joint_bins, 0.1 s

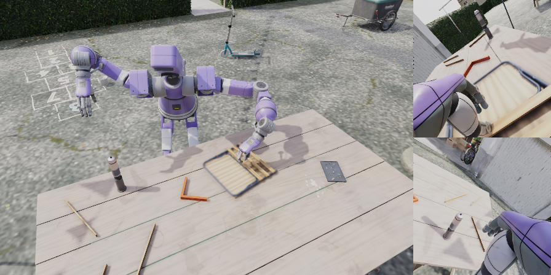R joints 72 125 -7 114 121 -72 16, 369 -383 381, 0 0 -100, 100 0 0, 96, tips 15 -12 123, 21 106 124, 4 106 125, -13 107 122. L joints 78 83 -51 96 121 -59 -63, 471 358 65, 4 -8 -100, -47 88 -9, 23, tips 15 -27 124, 23 -66 125, 6 -66 126, -10 -40 66. Torso joints 309. Base. Camera 1456 84 1063, -76 6 -64, 8 100 -1

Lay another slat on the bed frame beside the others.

128 128 128 128 128 128 128 255 128 128 128 128 128 128 128 128 128 128 128 128 133 128 130 133 117 132 153 67 128 129 128 128 127 128 128 127 128 128 128 128 128 128 128 128
